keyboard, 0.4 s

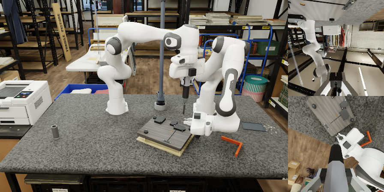R 227 424 1050, 1 100 -3, 92 0 40, 32. L 245 674 1052, -95 10 29, -29 0 -96, 2. Camera 879, 0 44 90, 100 0 0

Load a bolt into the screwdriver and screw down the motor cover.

R> x10 L> a6 r1 s2
